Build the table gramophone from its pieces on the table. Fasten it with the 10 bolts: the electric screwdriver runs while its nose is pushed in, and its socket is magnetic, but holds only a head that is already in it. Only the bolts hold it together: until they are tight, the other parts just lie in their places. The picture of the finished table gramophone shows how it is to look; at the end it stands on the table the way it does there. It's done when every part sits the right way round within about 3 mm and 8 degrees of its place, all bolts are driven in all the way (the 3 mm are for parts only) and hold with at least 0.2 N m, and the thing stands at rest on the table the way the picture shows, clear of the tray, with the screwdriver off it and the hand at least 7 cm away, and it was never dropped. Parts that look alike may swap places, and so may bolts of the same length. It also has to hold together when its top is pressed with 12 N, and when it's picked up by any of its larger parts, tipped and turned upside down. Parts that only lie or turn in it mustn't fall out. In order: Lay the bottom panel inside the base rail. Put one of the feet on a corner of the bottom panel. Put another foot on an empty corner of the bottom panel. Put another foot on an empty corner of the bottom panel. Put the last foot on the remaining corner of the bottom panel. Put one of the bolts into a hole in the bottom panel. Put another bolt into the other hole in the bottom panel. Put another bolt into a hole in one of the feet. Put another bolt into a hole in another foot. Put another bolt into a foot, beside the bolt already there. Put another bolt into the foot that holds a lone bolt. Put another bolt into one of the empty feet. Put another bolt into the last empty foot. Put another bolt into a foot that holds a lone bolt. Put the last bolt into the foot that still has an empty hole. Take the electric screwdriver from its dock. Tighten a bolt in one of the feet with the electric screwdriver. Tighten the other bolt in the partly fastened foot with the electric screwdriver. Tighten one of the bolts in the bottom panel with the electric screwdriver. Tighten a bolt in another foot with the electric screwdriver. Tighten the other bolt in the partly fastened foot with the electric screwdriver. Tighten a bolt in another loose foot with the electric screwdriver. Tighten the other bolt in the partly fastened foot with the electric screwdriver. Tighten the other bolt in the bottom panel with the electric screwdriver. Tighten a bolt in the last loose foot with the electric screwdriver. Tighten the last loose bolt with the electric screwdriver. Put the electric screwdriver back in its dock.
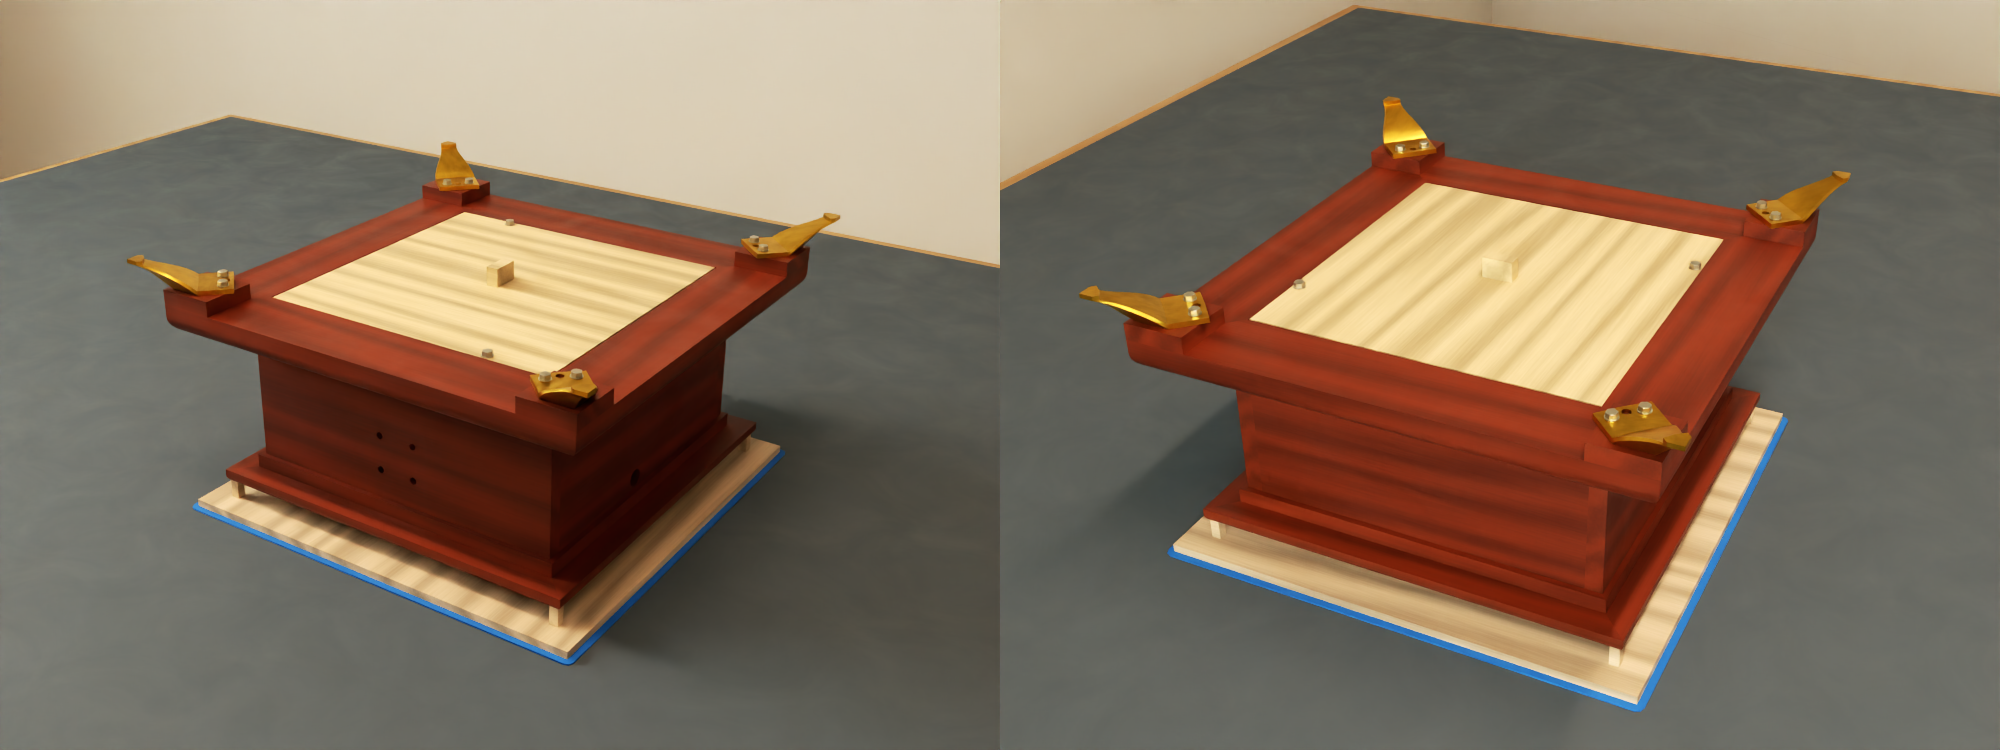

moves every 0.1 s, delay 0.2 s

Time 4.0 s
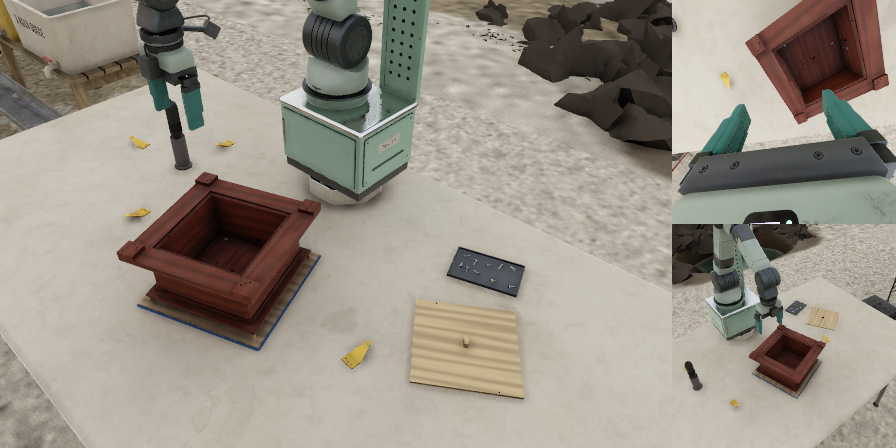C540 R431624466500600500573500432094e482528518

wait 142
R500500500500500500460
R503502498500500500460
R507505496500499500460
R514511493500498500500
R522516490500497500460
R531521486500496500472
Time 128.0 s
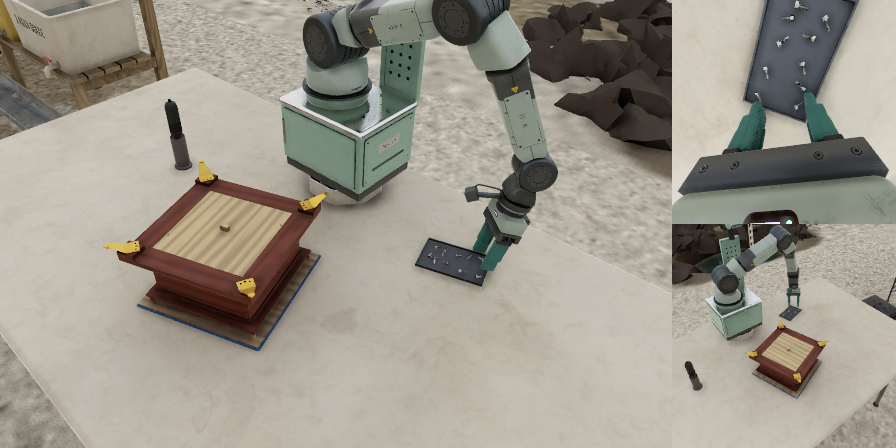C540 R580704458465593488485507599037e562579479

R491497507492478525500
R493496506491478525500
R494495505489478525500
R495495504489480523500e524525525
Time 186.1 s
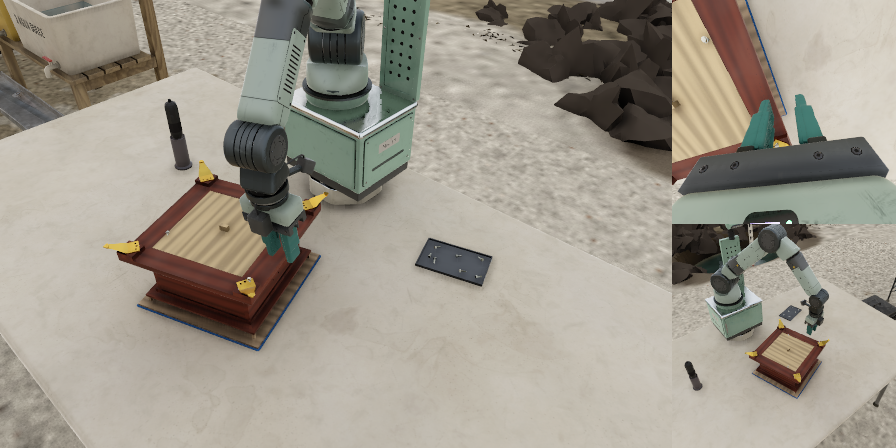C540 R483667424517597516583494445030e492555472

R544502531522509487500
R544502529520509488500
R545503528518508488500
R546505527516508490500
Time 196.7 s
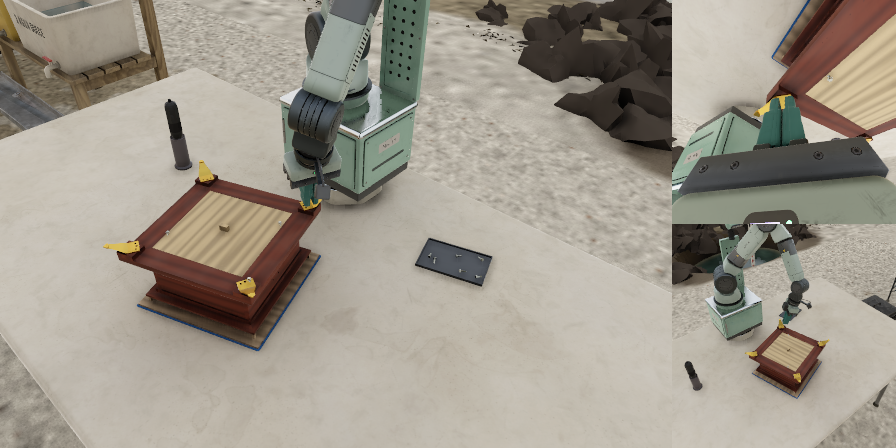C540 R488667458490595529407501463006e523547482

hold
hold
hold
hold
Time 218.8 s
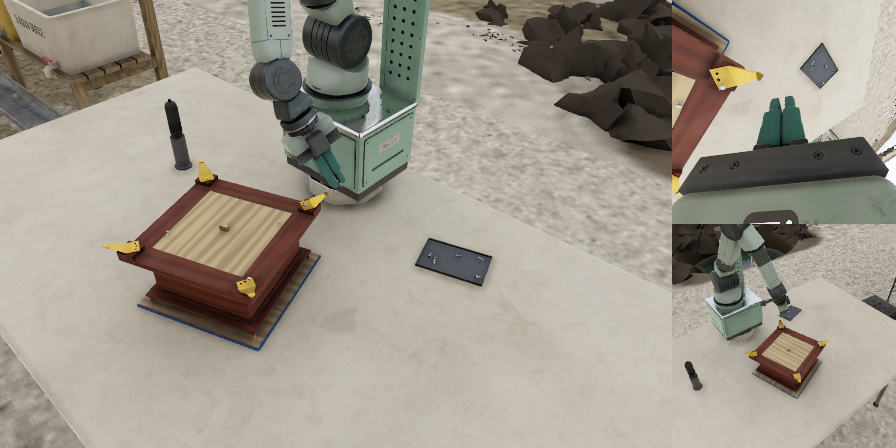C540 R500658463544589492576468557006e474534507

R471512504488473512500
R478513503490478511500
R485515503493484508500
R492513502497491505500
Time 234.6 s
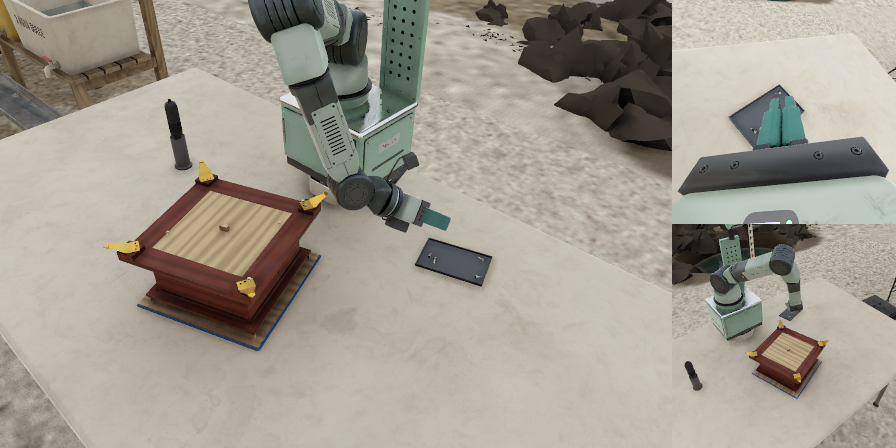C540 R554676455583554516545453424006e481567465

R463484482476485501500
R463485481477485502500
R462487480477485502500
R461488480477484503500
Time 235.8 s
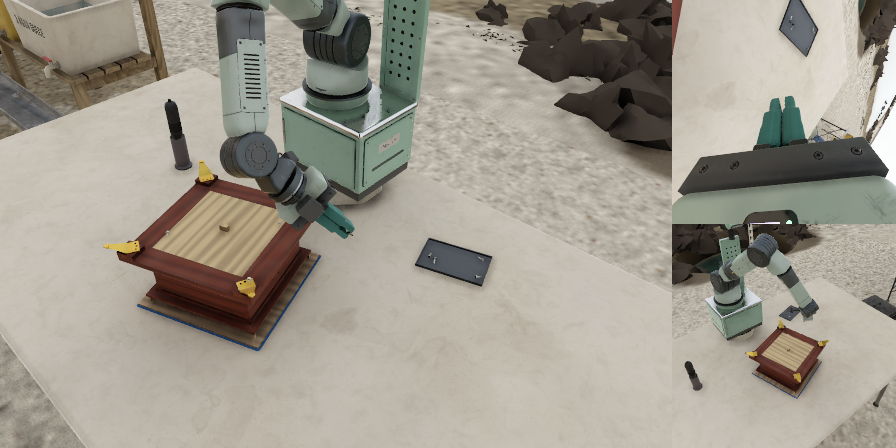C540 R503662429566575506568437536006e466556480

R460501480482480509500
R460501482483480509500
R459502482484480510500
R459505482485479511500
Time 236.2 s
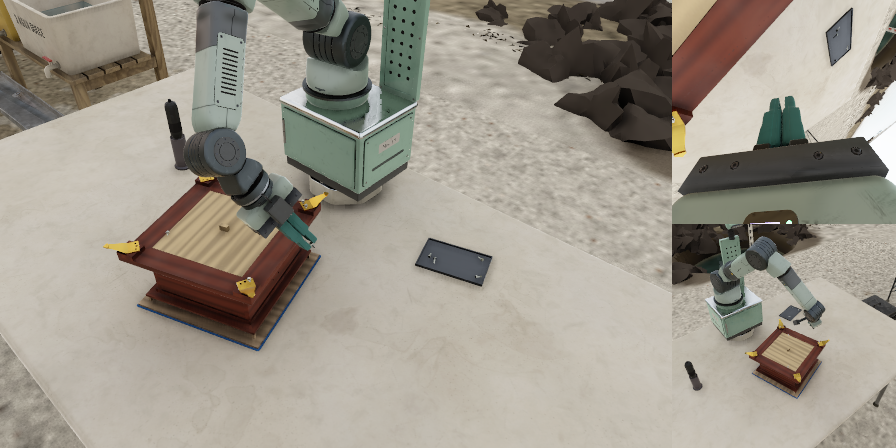C540 R486662421555583502558459571006e463559479

R460507482485478512500
R462508483486477512500
R467509485488479512500
R476509489492484510500
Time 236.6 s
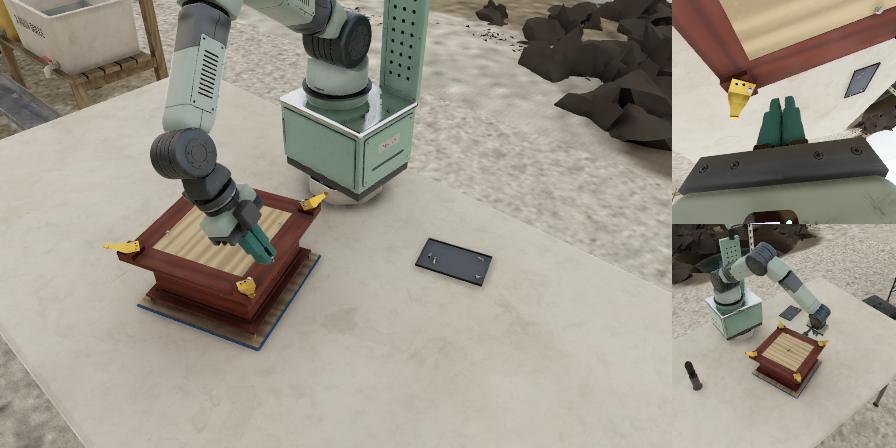C540 R468664413541591498535486593006e459563478

R484509493495489507500
R492507496
hold
R500501500
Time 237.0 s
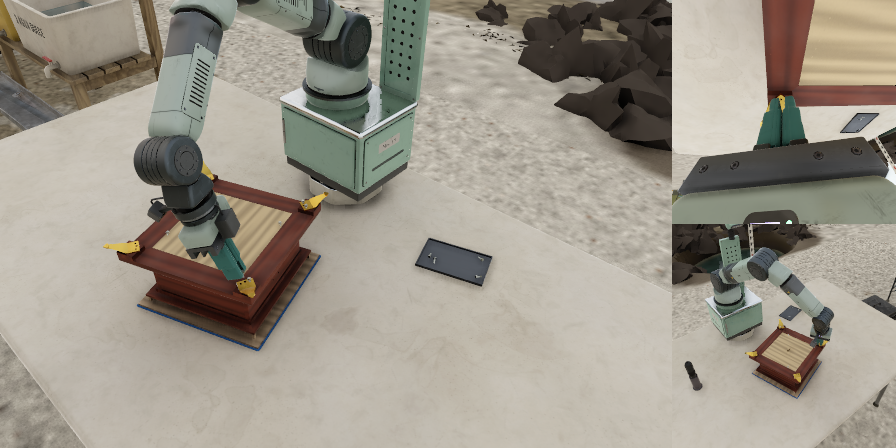C540 R459668409530595496515499599006e458567476

hold
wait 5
R500502499
R500504499
R500504500
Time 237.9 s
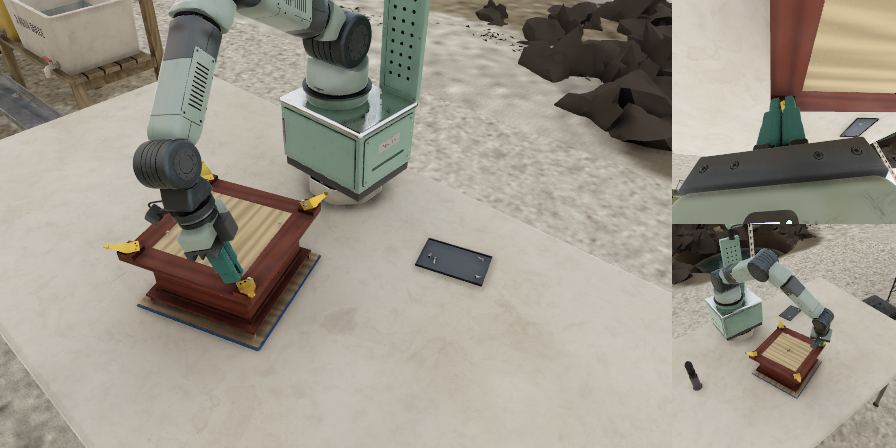C540 R459668408530595496515500599006e458567476

R499503500
R499503500
R500503500
R500503500
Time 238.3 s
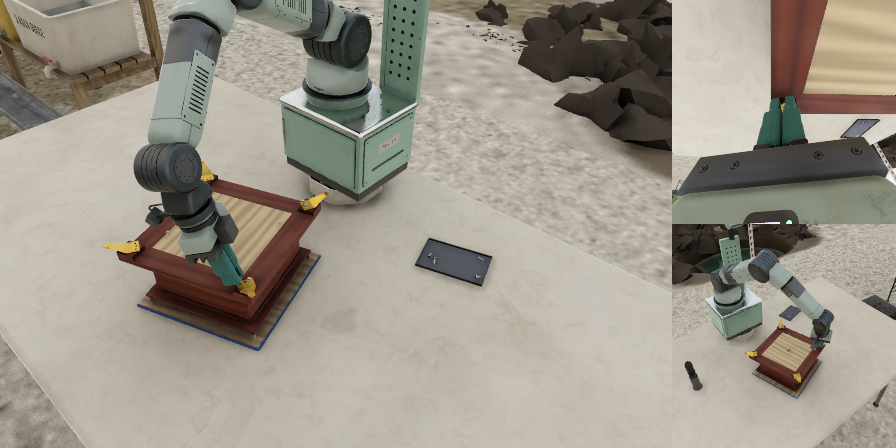C540 R459670408530595496515499599006e458568476

R500503500
hold
hold
hold
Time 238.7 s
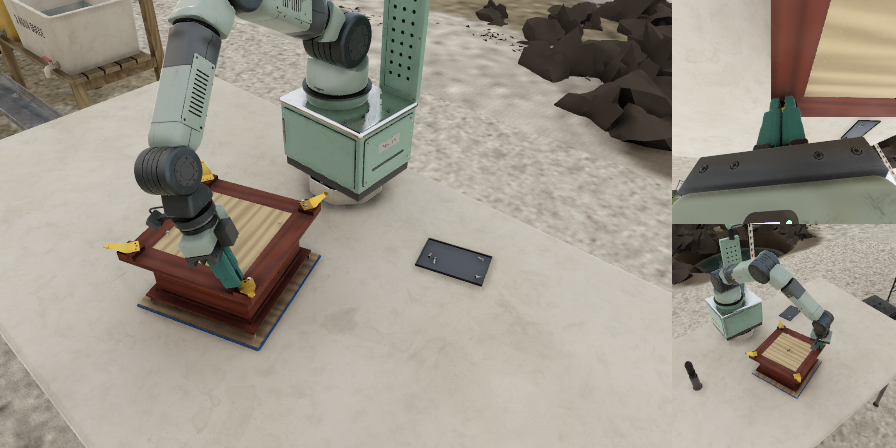C540 R459671408530595496515500599006e457569475

hold
hold
hold
hold
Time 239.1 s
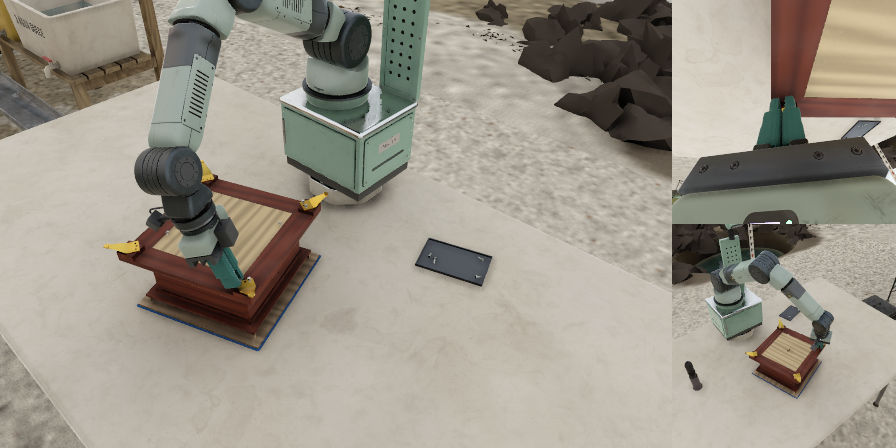C540 R459671408530595496515500599006e457568475

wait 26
R500500500500500500515
R500500500500500500505
hold
hold
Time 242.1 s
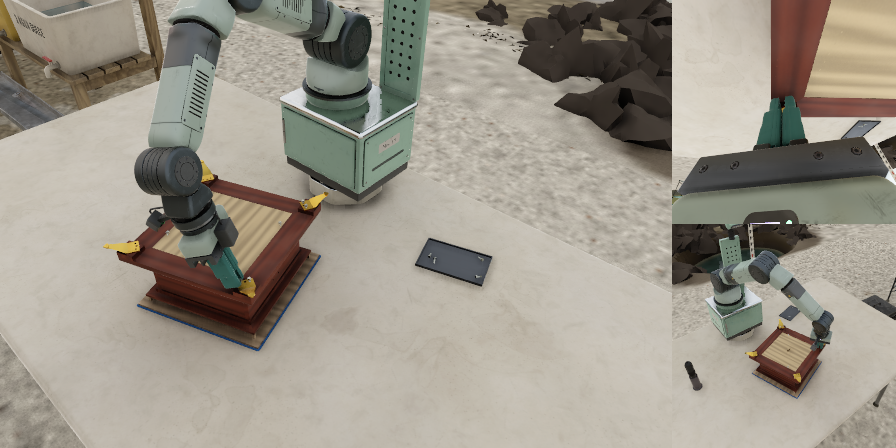C540 R459671408530595496515500599007e457568475

hold
R500498500
R500496500
R500491500
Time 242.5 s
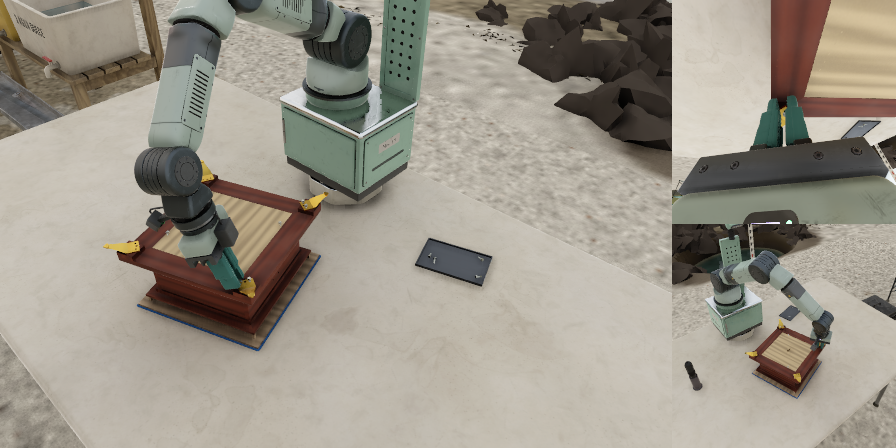C540 R459671408530595496515499599011e457568476

R505486503501501501519
R520481510507505504500
R534481516512508508500
R542484518513509509500
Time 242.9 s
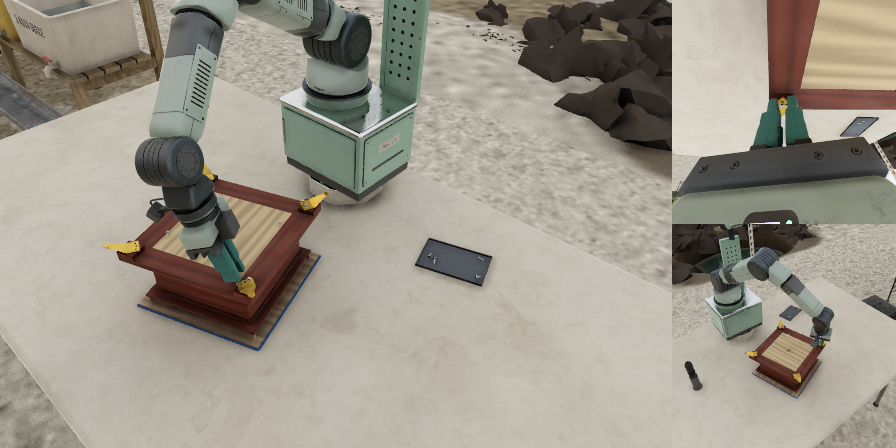C540 R462665410528596499519496598022e462563477

R546488519513509509500
R548492521513509509500e546484496
R548495522512509510500
R548497522511508510500
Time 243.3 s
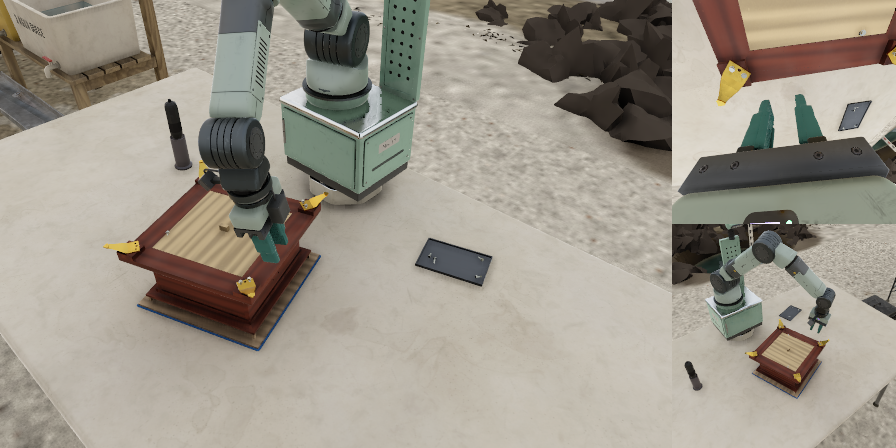C540 R482660419515598515533481592030e481554475

R548499522511508510500
R548501522510508509500
R548502521510508509500
R548504519510507510500
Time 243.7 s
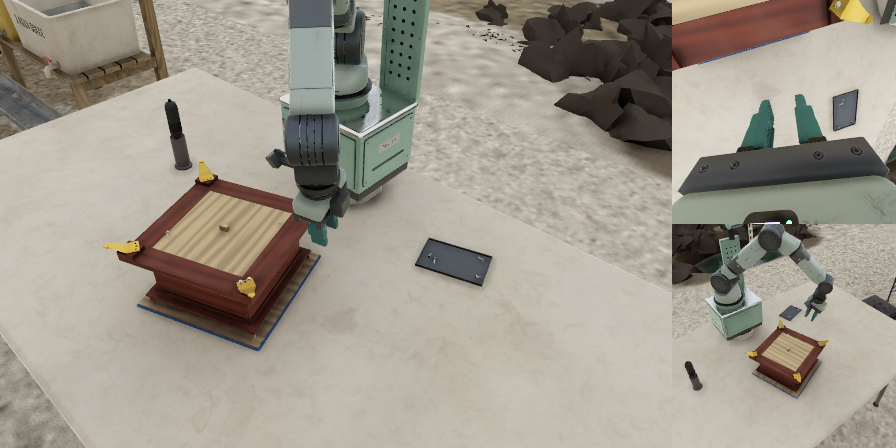C540 R502659428503596529548473584030e498551474

R548506519509507511500
R546506520508507510500
R546507520508507510500
R547508520509507511500
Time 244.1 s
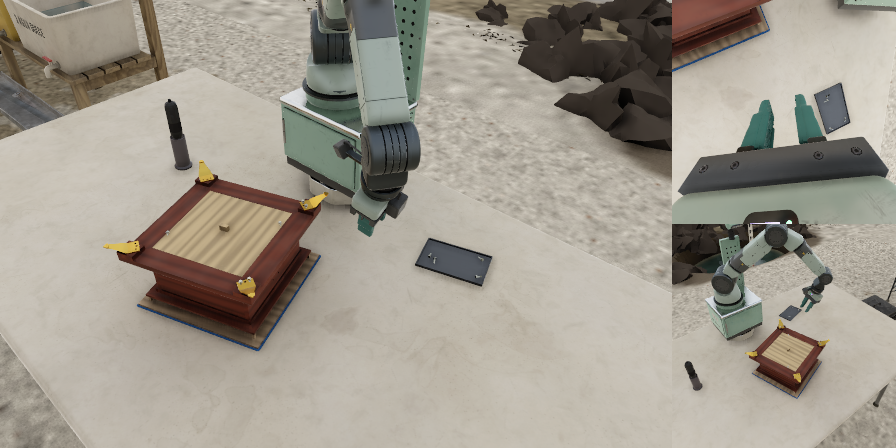C540 R523661437492591541561472574030e513554472

R547509520508507511500
R546513520508507512500
R545516519507507512500e539527494
R544519518507507512500
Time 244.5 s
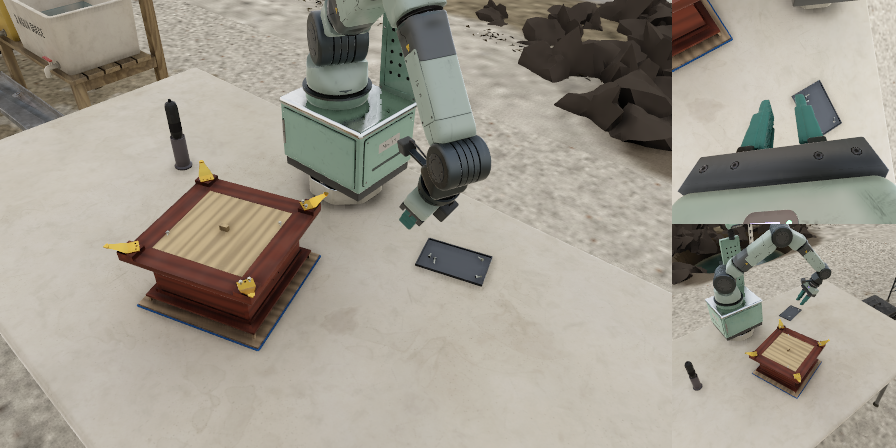C540 R543666446482583553573475564030e528562469

R543520517507506512500
R542523517507506512500
R541526516507506512500
R539530516507505512500
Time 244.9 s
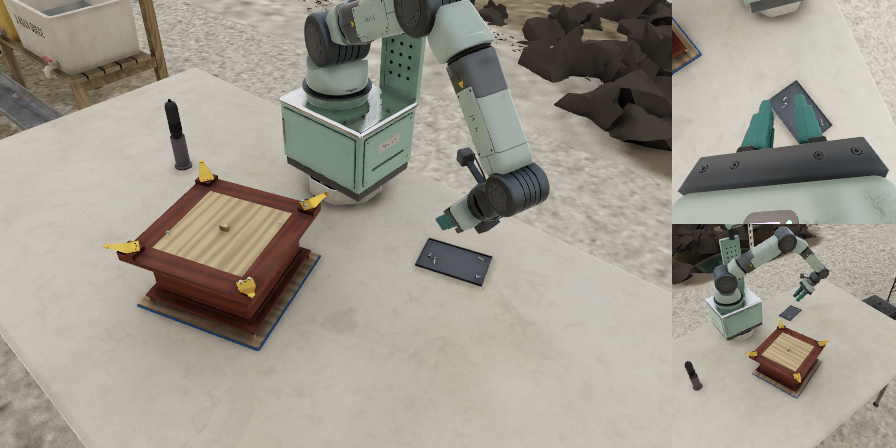C540 R562674454473573563583484554030e544577467

R536533515506505512500
R529538513505505512500
R522541511505504511500
R513538506503502507500
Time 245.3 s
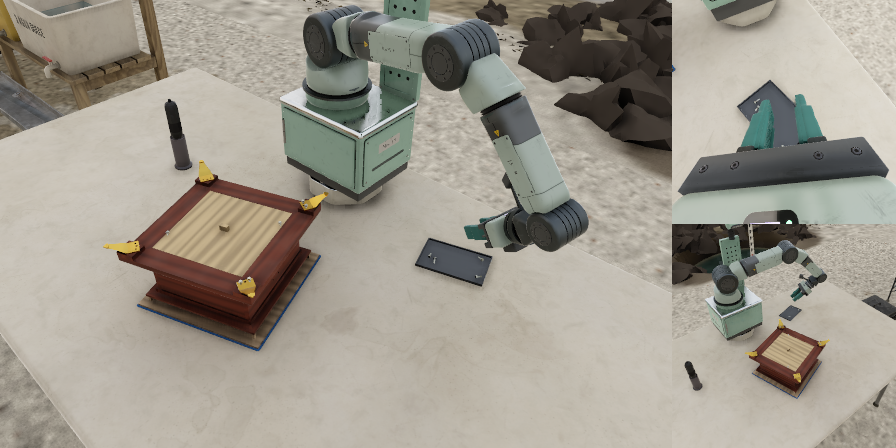C540 R578689460465560572588496546030e557602467

R507531503
R503519501
R501508500
R500502500
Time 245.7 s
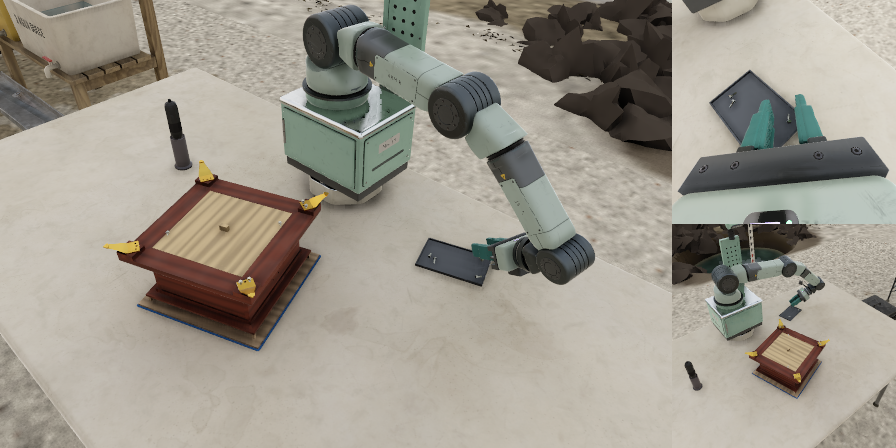C540 R581702462463556574589500545030e560621468

hold
hold
hold
hold
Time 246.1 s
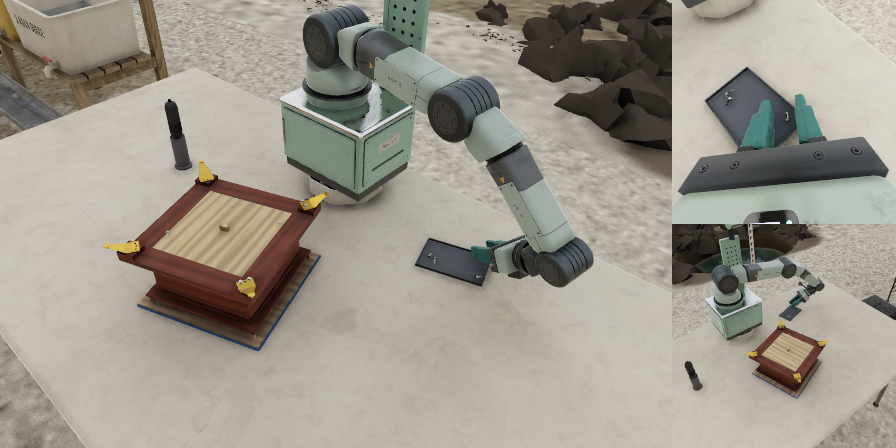C540 R581702462463556574589500545030e560621468

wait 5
R500500500500500500480
hold
hold
hold
hold
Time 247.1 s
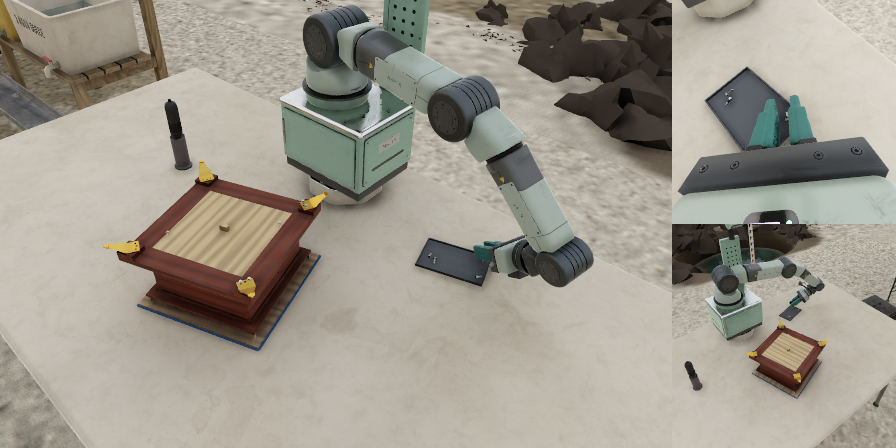C540 R581702462463556574589500545010e560621468

R500501500
R500502500
R500503500
R500505500
R500506500
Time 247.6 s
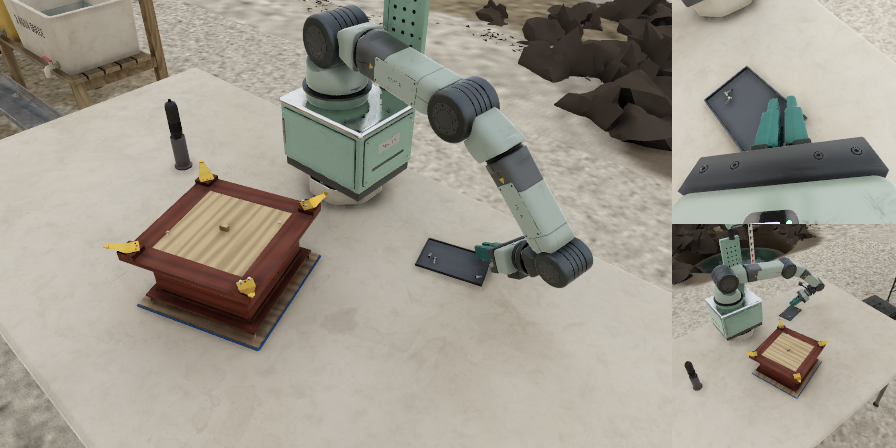C540 R581703462463556574589500545010e560622468

R500505500
R500504500
R500503500
R500503500
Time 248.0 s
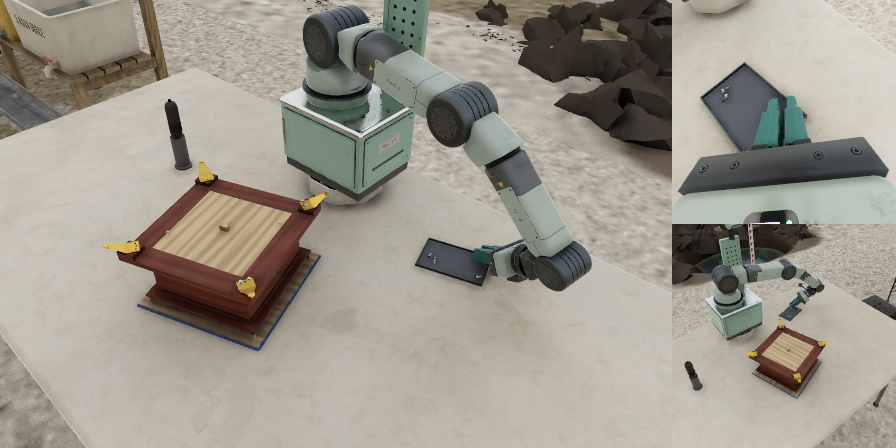C540 R581705462463556574589500545010e560624469

hold
R500502500
R500503500
R500503501
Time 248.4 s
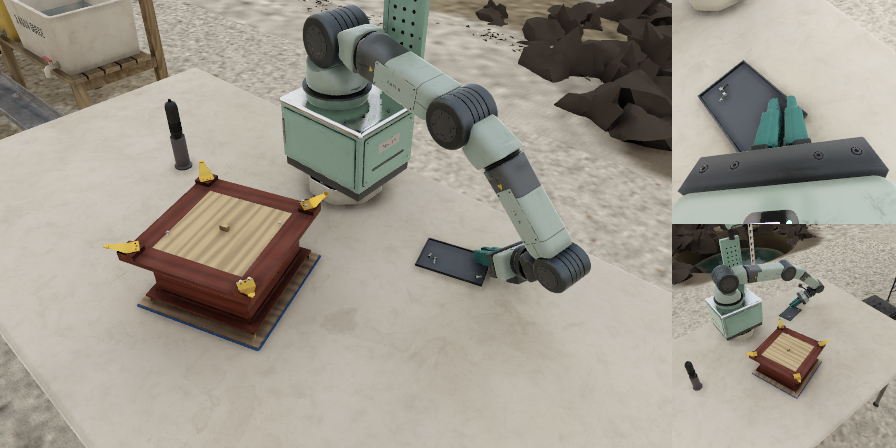C540 R581706462463556574589500545010e560625469

R500500501
hold
hold
hold
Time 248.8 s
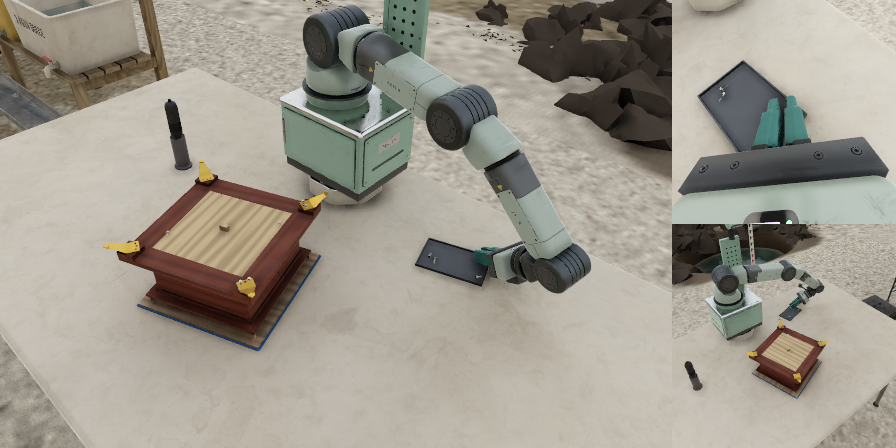C540 R582706462463556574589500545010e560625469

hold
hold
hold
R500501500
R501502500500500500490
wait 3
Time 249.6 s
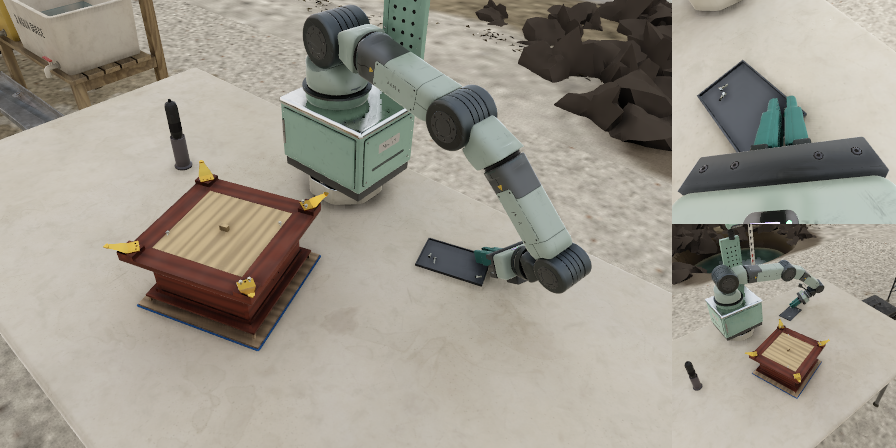C540 R582706462463556574589500545006e560626469

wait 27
R500501500
R500500500
R499496500
R499489500
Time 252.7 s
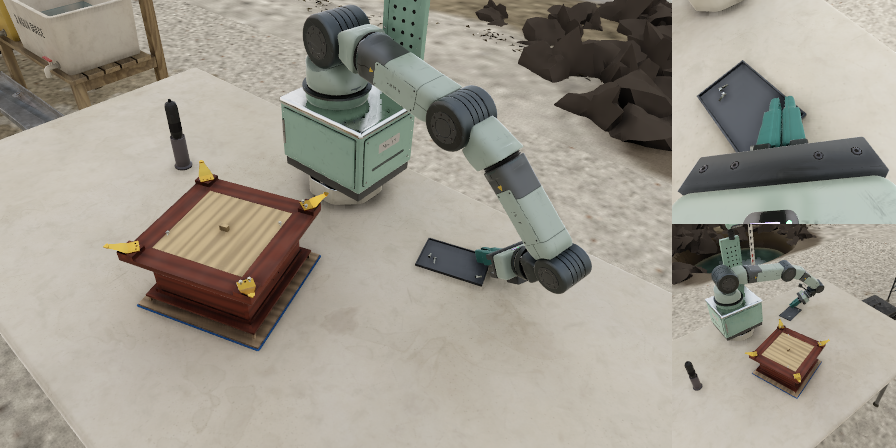C540 R582706462463556574589500545006e560626469

R496480499500501498500
R487468498500504494500
R478461498499506490500
R470462496497508486500
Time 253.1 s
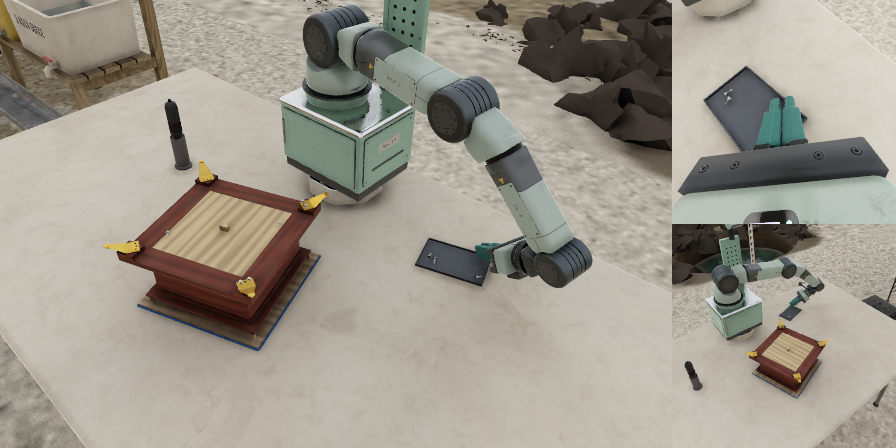C540 R580700462465557574590498544006e558612466

R464469496496509484500
R459475495495510484500
R458479494494509486500
R457481493493509487500
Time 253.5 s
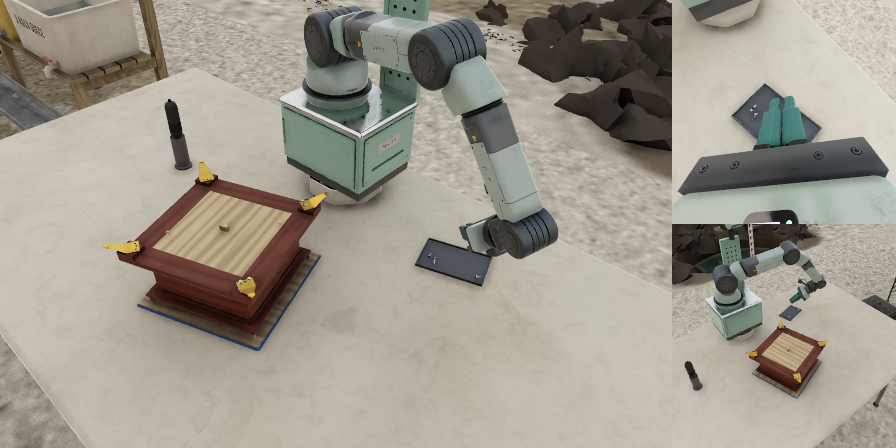C540 R566685461488566575592480533006e540583462

R454482493492509487500
R456484494491508488500
R456485493490508490500
R456486494490508491500e460473514
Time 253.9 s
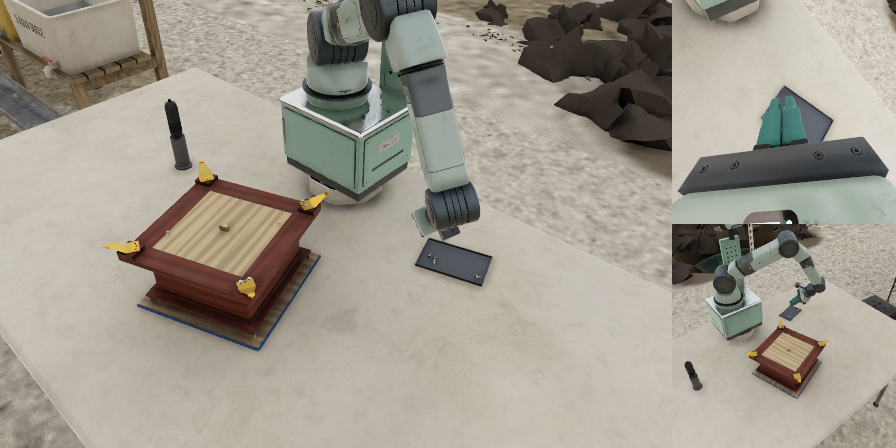C540 R547677458512574567590465523006e518566464

R455488494490508491500
R454490493490507493500
R451490492489508494500
R451492493488508495500
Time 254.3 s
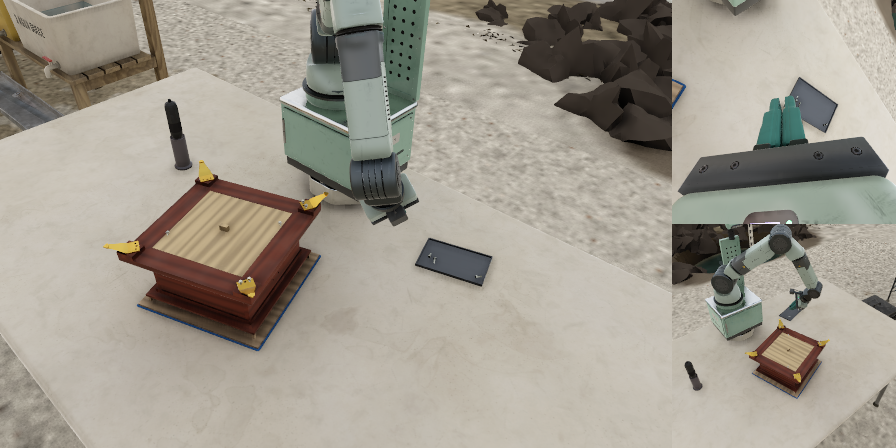C540 R528672455530580552587455519006e500556470

R448493493487508495500
R450494493488507497500
R448495491488508498500
R448496490487508499500
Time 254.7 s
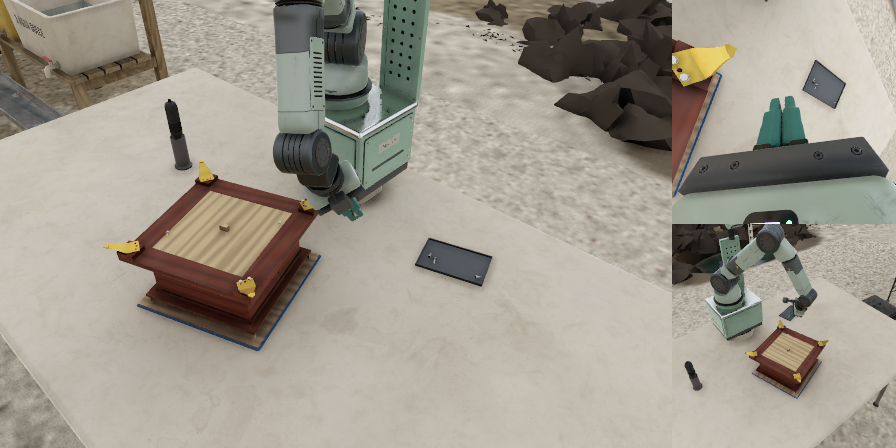C540 R506668452541585533586452517006e484550478

R448497490487508500500
R448497491488508501500e477496517
R447497491488508503500
R449498491488508504500
